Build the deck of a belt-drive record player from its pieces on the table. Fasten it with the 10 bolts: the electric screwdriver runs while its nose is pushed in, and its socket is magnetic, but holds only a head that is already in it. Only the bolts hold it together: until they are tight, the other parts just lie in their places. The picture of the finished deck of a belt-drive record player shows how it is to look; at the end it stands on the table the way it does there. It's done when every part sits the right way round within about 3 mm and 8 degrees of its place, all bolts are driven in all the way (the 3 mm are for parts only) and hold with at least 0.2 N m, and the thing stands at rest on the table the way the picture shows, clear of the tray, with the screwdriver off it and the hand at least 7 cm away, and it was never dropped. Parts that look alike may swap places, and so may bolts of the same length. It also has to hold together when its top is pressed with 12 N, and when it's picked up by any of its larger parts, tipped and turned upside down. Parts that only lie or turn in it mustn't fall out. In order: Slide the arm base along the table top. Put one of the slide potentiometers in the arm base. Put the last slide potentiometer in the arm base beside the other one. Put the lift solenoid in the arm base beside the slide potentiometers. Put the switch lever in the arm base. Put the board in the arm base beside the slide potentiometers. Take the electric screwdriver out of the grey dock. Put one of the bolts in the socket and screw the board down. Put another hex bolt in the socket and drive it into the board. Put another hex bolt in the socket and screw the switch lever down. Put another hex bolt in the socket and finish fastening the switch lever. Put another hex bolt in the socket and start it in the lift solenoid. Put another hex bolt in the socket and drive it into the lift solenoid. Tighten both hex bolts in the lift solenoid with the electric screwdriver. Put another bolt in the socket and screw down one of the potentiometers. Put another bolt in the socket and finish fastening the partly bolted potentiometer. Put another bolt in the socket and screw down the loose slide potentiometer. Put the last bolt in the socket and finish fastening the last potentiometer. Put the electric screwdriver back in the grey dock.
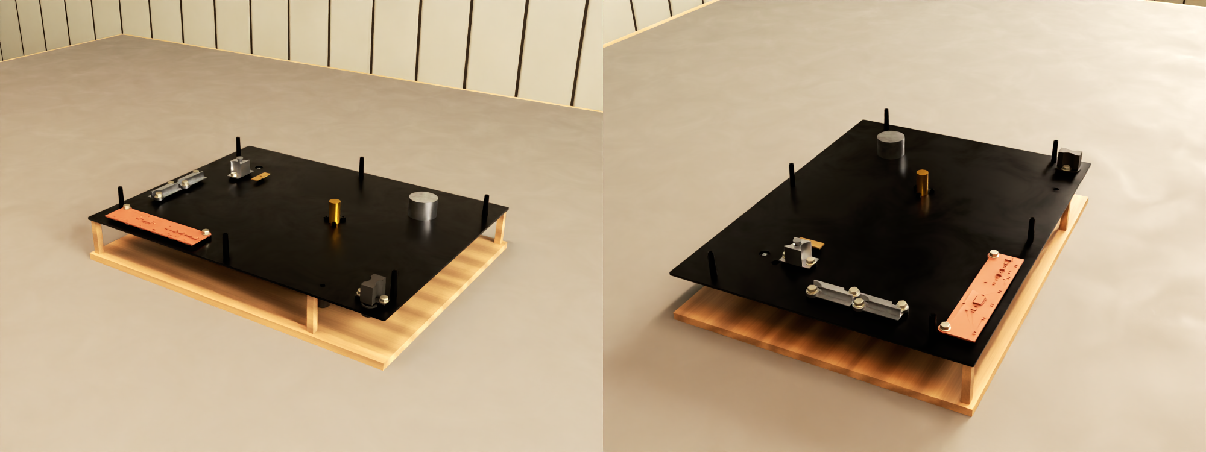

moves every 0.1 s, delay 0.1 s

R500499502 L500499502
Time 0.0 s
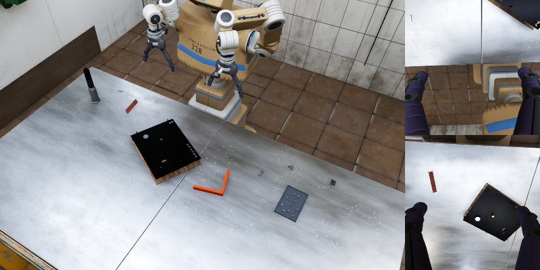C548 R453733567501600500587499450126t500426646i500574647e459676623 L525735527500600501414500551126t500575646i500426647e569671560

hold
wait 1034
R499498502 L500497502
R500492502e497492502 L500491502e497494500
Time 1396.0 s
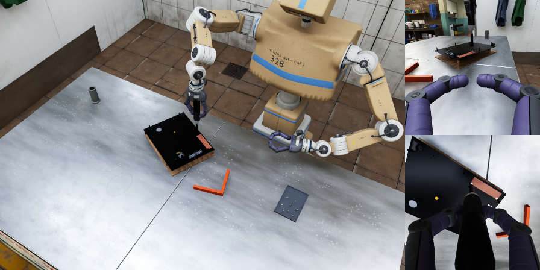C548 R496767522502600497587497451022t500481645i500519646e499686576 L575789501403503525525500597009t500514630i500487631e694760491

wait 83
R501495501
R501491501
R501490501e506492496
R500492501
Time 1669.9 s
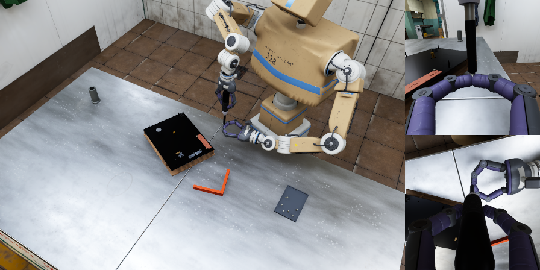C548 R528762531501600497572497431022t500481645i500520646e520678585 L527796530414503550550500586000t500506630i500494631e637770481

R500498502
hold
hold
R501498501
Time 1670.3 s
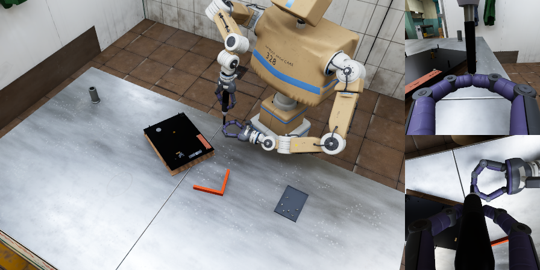C548 R528762531501600497572497431022t500481645i500520646e520678585 L527796530414503550550500586000t500507630i500494631e637770481

hold
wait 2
R500498502500498500500
R500498502500496500500
R500499502500494500500
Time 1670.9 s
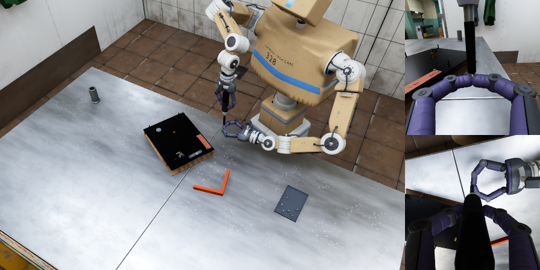C548 R528762531501600497574497432022t500481645i500520646e520678585 L527796530414503550550500586000t500507630i500494631e637770481

R501499502500493500500
R501499502499498500500
R501499502499504500500
R501499502500508500500
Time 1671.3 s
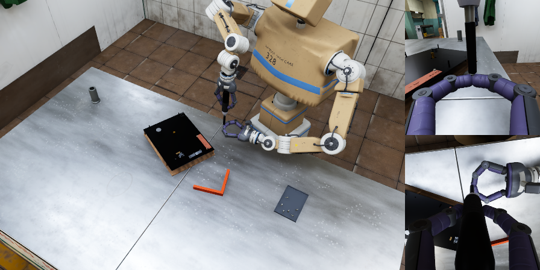C548 R528762531501600496577497436022t500481645i500519646e520678585 L527796530414503550550500587000t500506630i500494631e637770481

R501498501500509500500
R501498501500510500500
R501497501500509500500e502499499
hold
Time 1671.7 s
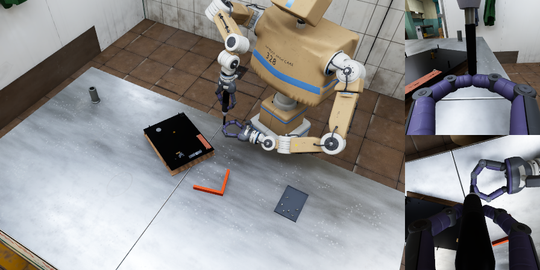C548 R528762531500600497568497426022t500481645i500519646e520679585 L527796530414503550550500586000t500507630i500494631e637769480

R500498502499498500500e503496501
R500498501499494500500
R500498502500493500500
R501497501500495500500
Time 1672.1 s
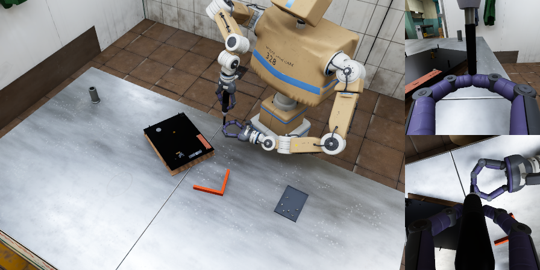C548 R528763531500600496570497428022t500481645i500519646e521677585 L527796530414503550550500587000t500507630i500494631e637770480

hold
hold
R500498502
hold
hold
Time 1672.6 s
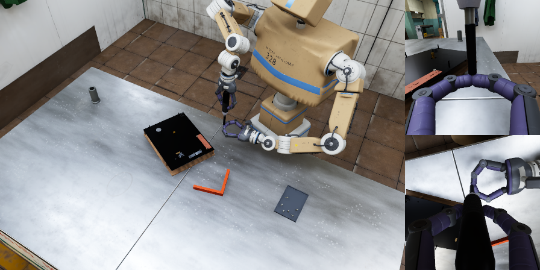C548 R528763531500600497572498431022t500481645i500519646e521677585 L527796530414503550550500586000t500507630i500494631e637770480

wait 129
Rt500528487
hold
hold
Rt500528486
hold
hold
hold
hold
hold
hold
hold
hold
hold
hold
hold
hold
hold
hold
hold
hold
hold
hold
hold
hold
hold
hold
hold
hold
hold
hold
hold
hold
hold
hold
hold
hold
hold
hold
hold
hold
hold
hold
hold
hold
hold
hold
hold
hold
hold
hold
hold
hold
hold
hold
hold
hold
hold
hold
hold
hold
hold
hold
hold
hold
hold
hold
hold
hold
hold
hold
hold
hold
hold
hold
hold
hold
hold
hold
hold
hold
hold
hold
Lt500499499i500506495
Lt500499500i500503498
Lt500501500i500499500
Lt500503500i500497500
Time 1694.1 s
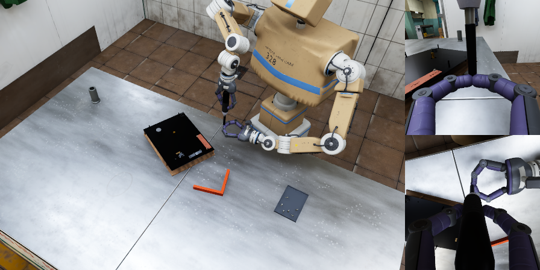C548 R528763531500600497572497431022t500481645i500519646e521677585 L527796530414503550550500586000t500507630i500494631e637770480

Lt500505500i500495500
Lt500505500i500493500
Lt500504500i500495500
hold
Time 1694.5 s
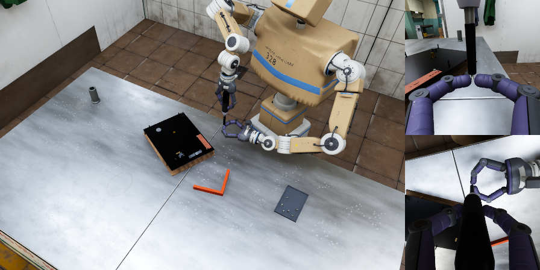C548 R528762531500600497572497431022t500481645i500519646e521677585 L527796530414503550550500586006t500512630i500489631e637770480

hold
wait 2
R501497501
R501495501
R501492502 L502499500
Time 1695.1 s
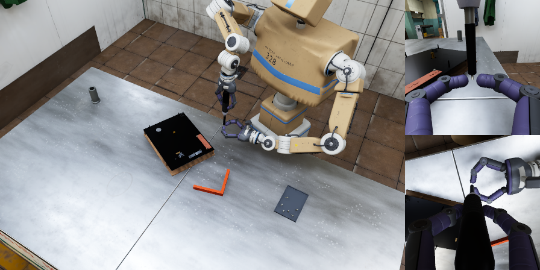C548 R528762531500600496572497431022t500481645i500519646e521677585 L527796530414503550550500586009t500513630i500487631e637770480

R501490503 L503499500
R497492504 L504493499499500500500
R492496506 L505486497497500499500
R488499508 L509485486491501497500
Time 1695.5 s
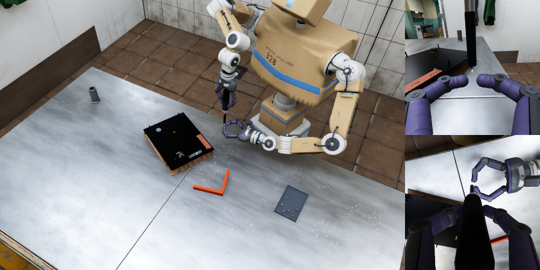C548 R527760531500600496572497431022t500481645i500519646e521676587 L528795529414504550550501587009t500513630i500487631e639768478

R486499509 L516489472484502495500
R485499509 L522493463479503493500
R484500510 L525495460476504492500
R482500511500501500500 L525496458476505492500e514457473
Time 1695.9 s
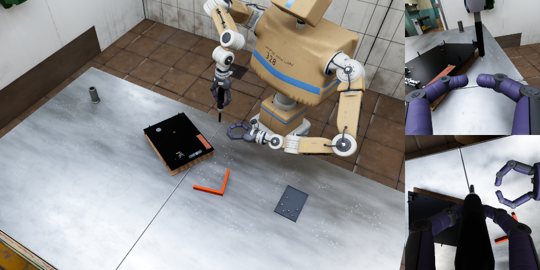C548 R521760534500600496572497431022t500481645i500519646e517676590 L535792516416523549553518583009t500513630i500487631e646755466

R480499512 L525497457476506492500
R479500512 L524497456476508491500
R480500511 L522497457476509490500
R479500511 L523496456476510490500
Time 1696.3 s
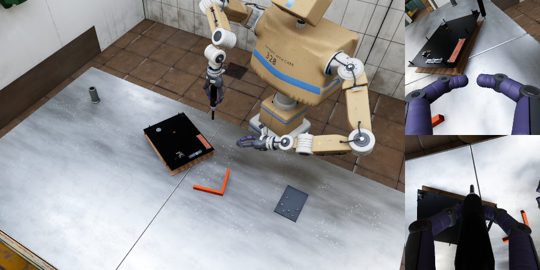C548 R513761539501600496571497430022t500481645i500519646e512676594 L545791497424548544563539567009t500513630i500487631e651738458

R479499512500501500500 L524497455477511489500t500501500i500499500
R479499512 L524497456478513489500
R480499512e496499507 L524497458480514488500e490470494
R480499512 L525498458480514488500
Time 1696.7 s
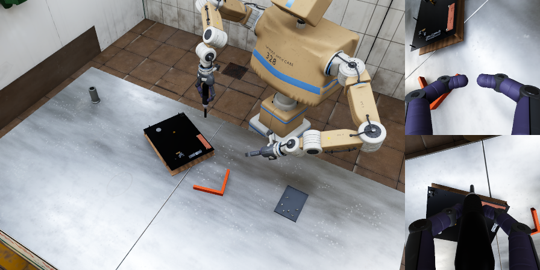C548 R504762543501600496571497429022t500481645i500519646e509676599 L555791478439571535578547541011t500514630i500486631e651726454

R480499513 L524498459480514488500
R480500513500501501500 L523498459481515487500
R480501513 L522498457482517486500
R480500512 L523498456483517485500
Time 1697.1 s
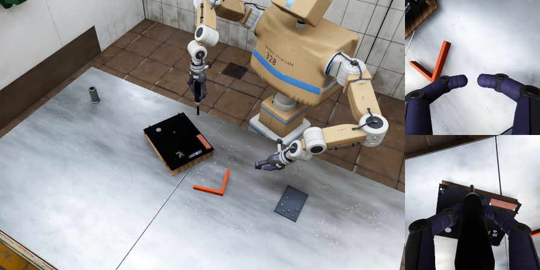C548 R495762548500600496570497429022t500481645i500519646e507677602 L566791458458588524591541510011t500514630i500486631e646716454

R480500512 L524498455484517485500e466476504
R481499512499501500500 L524497456486517485500
R482499511e496507504 L523498457486517485500t500501500
R483501510 L521504463488516485500e460494511
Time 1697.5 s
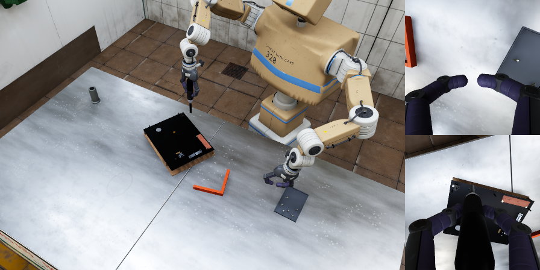C548 R487763552500600496570497428022t500481645i500519646e504678606 L576791438481598512596521480011t500514630i500486631e634708456

R484500509 L518511469490514487500
R487500508 L511518477493510491500
R491503507 L508528486495507494500
R496506505e493508497 L505528493
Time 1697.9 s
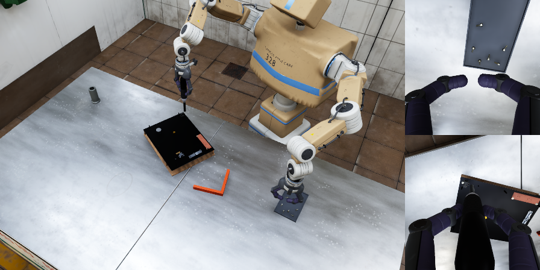C548 R480764556500600495570497428022t500481645i500519646e503680607 L582798425498600502592503461012t500515630i500486631e622712460

R498506504 L502521499
R500504503500501500500 L500512502499500499500
hold
hold
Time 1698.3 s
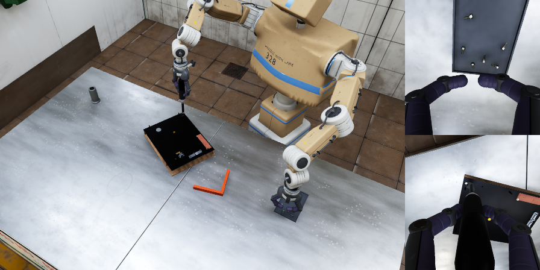C548 R479767557500600496569497428022t500481645i500519646e501682608 L583807424500600500591500459012t500515630i500486631e619716461

hold
hold
hold
hold
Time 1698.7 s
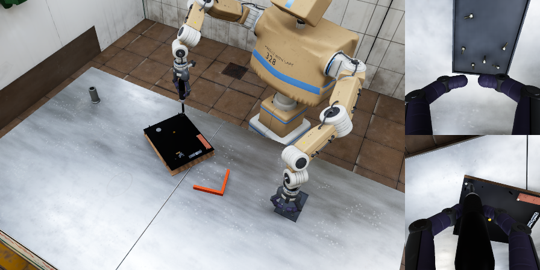C548 R479767557500600496569497428022t500481645i500519646e501682608 L583806424500600500591500459012t500515630i500486631e619716461

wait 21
Ri500460477
hold
hold
hold
hold
hold
hold
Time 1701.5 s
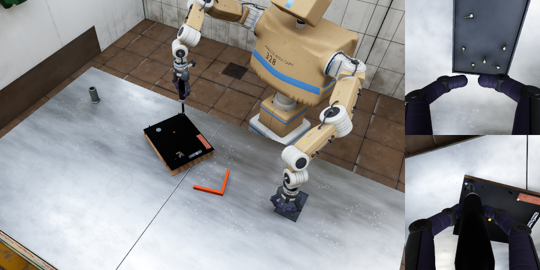C548 R479767557500600496569497428022t500481645i500520646e501682608 L583806424500600500591500459012t500515630i500486631e619716461

hold
hold
hold
hold
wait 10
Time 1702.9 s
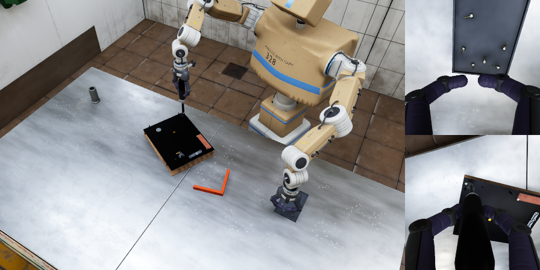C548 R479767557500600496569497428022t500481645i500520646e501682608 L583806424500600500591500459012t500515630i500486631e619716461

hold
hold
hold
hold
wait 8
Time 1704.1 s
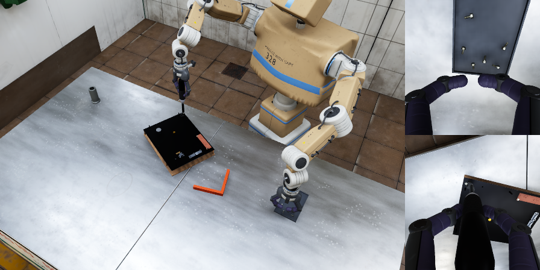C548 R479767557500600496569497428022t500481645i500520646e501682608 L583806424500600500591500459012t500515630i500486631e619716461

hold
hold
hold
hold
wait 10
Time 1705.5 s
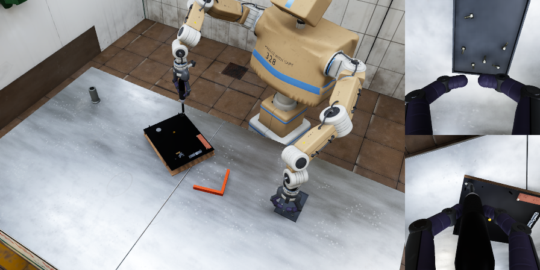C548 R479767557500600496569497428022t500481645i500520646e501682608 L583806424500600500591500459012t500515630i500486631e619716461

hold
hold
hold
hold
Rt500529485
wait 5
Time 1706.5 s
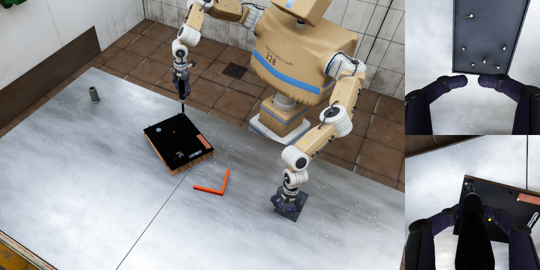C548 R479767557500600496569497428022t500481645i500520646e501682608 L583806424500600500591500459012t500515630i500486631e619716461

hold
hold
hold
hold
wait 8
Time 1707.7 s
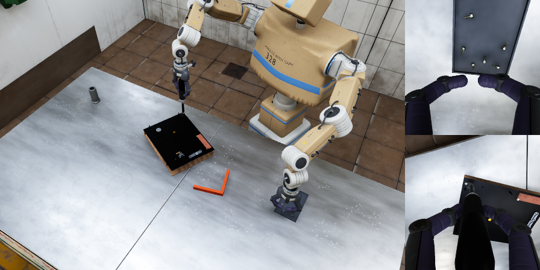C548 R479767557500600496569497428022t500481645i500520646e501682608 L583806424500600500591500459012t500515630i500486631e619716461

hold
hold
hold
hold
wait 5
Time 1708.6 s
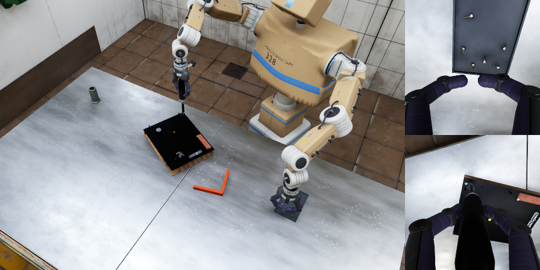C548 R479767557500600496569497428022t500481645i500520646e501682608 L583806424500600500591500459012t500515630i500486631e619716461

hold
hold
hold
hold
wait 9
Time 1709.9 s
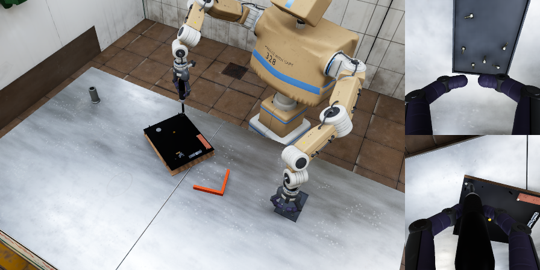C548 R479767557500600496569497428022t500481645i500520646e501682608 L583806424500600500591500459012t500515630i500486631e619716461

hold
hold
hold
hold
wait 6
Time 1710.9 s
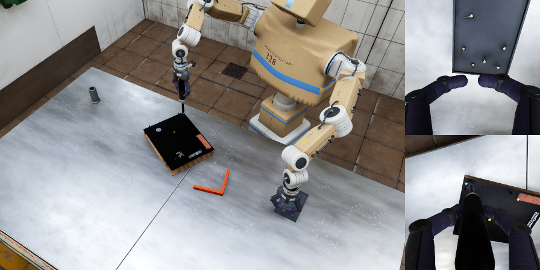C548 R479767557500600496569497428022t500481645i500520646e501682608 L583806424500600500591500459012t500515630i500486631e619716461

hold
hold
hold
hold
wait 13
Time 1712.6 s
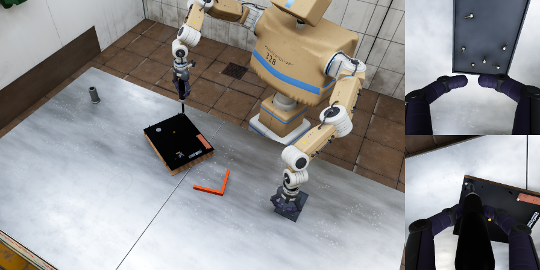C548 R479767557500600496569497428022t500481645i500520646e501682608 L583806424500600500591500459012t500515630i500486631e619716461

hold
hold
hold
hold
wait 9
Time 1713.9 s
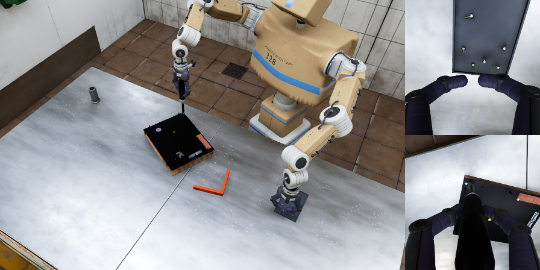C548 R479767557500600496569497428022t500481645i500520646e501682608 L583806424500600500591500459012t500515630i500486631e619716461

hold
hold
hold
hold
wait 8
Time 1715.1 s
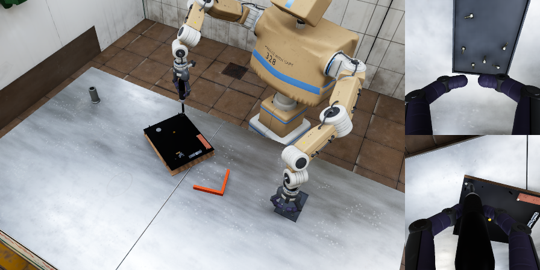C548 R479767557500600496569497428022t500481645i500520646e501682608 L583806424500600500591500459012t500515630i500486631e619716461

hold
hold
hold
hold
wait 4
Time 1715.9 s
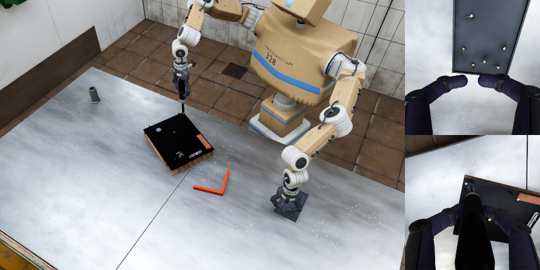C548 R479767557500600496569497428022t500481645i500520646e501682608 L583806424500600500591500459012t500515630i500486631e619716461

hold
hold
hold
hold
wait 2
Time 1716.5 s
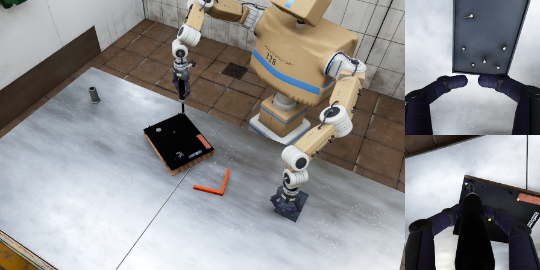C548 R479767557500600496569497428022t500481645i500520646e501682608 L583806424500600500591500459012t500515630i500486631e619716461

hold
hold
hold
hold
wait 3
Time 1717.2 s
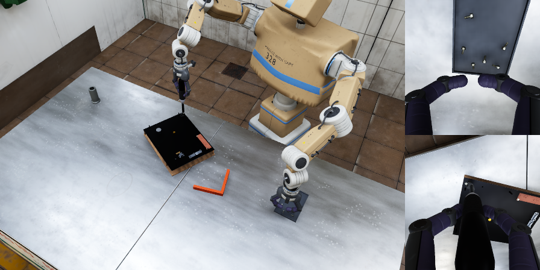C548 R479767557500600496569497428022t500481645i500520646e501682608 L583806424500600500591500459012t500515630i500486631e619716461

hold
hold
hold
hold
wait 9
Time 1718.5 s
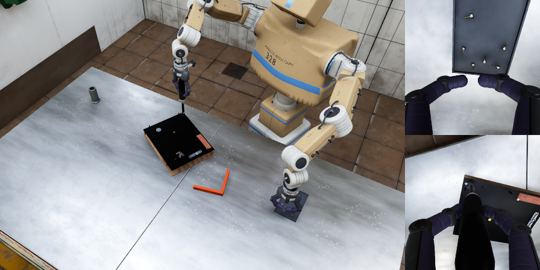C548 R479767557500600496569497428022t500481645i500520646e501682608 L583806424500600500591500459012t500515630i500486631e619716461

hold
hold
hold
hold
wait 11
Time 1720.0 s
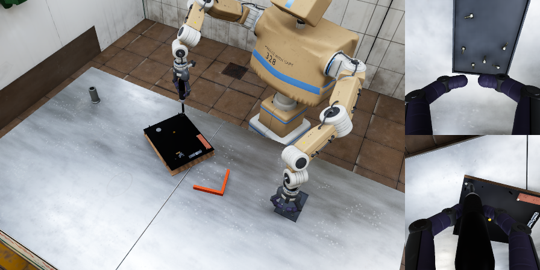C548 R479767557500600496569497428022t500481645i500520646e501682608 L583806424500600500591500459012t500515630i500486631e619716461

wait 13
Ri500460478
hold
hold
hold
hold
hold
hold
hold
hold
hold
hold
hold
hold
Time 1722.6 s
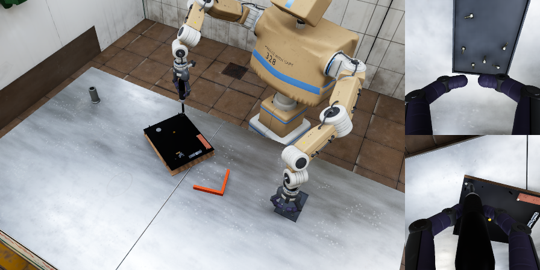C548 R479767557500600496569497428022t500481645i500520646e501682608 L583806424500600500591500459012t500515630i500486631e619716461

hold
hold
hold
hold
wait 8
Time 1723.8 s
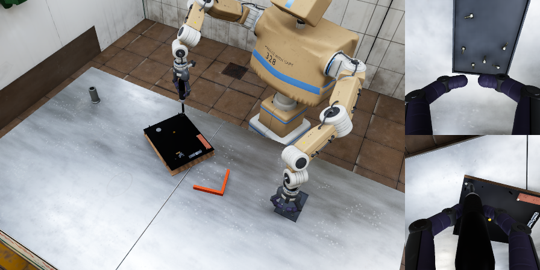C548 R479767557500600496569497428022t500481645i500520646e501682608 L583806424500600500591500459012t500515630i500486631e619716461

hold
hold
hold
hold
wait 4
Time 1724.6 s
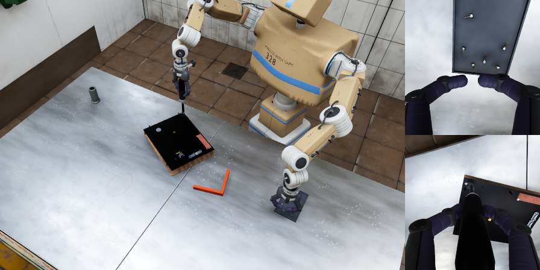C548 R479767557500600496569497428022t500481645i500520646e501682608 L583806424500600500591500459012t500515630i500486631e619716461

hold
hold
hold
hold
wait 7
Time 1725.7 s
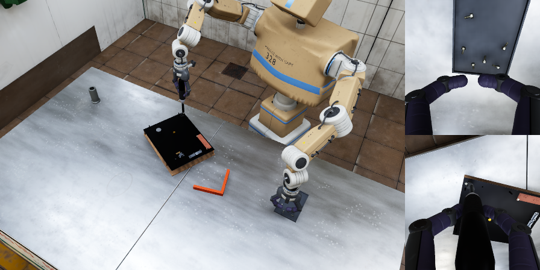C548 R479767557500600496569497428022t500481645i500520646e501682608 L583806424500600500591500459012t500515630i500486631e619716461

hold
hold
hold
hold
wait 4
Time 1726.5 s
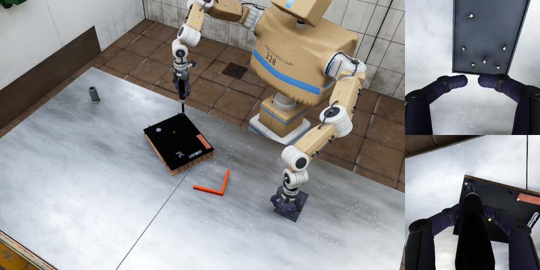C548 R479767557500600496569497428022t500481645i500520646e501682608 L583806424500600500591500459012t500515630i500486631e619716461

hold
hold
hold
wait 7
R500498500
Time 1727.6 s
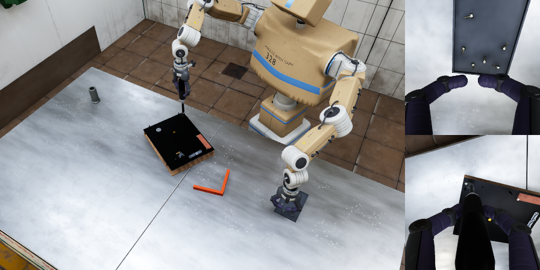C548 R479767557500600496569497428022t500481645i500520646e501682608 L583806424500600500591500459012t500515630i500486631e619716461

R500499498501500499500
R500501496502500499500
R500503497
R500504499501500500500
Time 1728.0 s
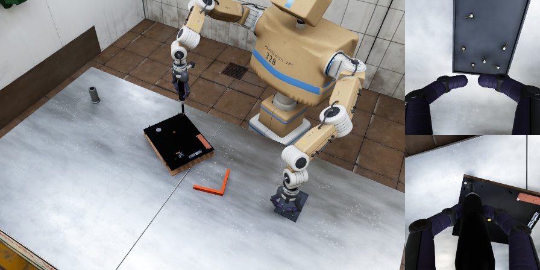C548 R478768555502600498569497428022t500481645i500520646e502683604 L583806424500600500591500459012t500515630i500486631e619716461

hold
hold
hold
hold
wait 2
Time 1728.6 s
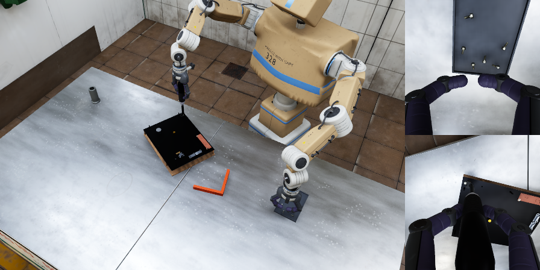C548 R478769555501600498569498428022t500481645i500520646e502684603 L583806424500600500591500459012t500515630i500486631e619716461

hold
hold
hold
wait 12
R501499503
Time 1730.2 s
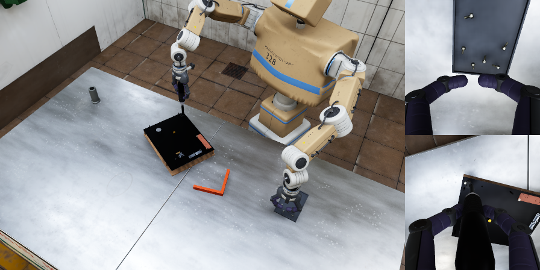C548 R478769555501600498569498428022t500481645i500520646e502684603 L583806424500600500591500459012t500515630i500486631e619716461

R502500502
R502502502
R501502502
R500501503
